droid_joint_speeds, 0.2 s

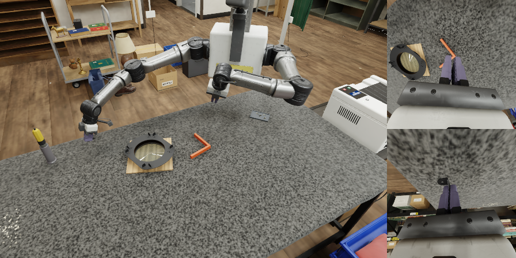R joints 70 57 -79 44 76 -61 31, 604 -678 83, 25 -22 -94, 66 75 0, 1. L joints 91 14 -80 103 112 -88 -89, 390 -60 289, -32 -19 -93, -4 98 -19, 6. Torso joints 286. Base. Camera 1390 68 942, -74 -17 -65, -23 97 0

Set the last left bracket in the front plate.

[0.00, 0.00, 0.00, 0.00, 0.00, 0.00, -0.01, 0.95, 0.00, 0.00, 0.00, 0.00, 0.00, 0.00, 0.00, 0.91, 0.000, -0.001, -0.001, 0.00]
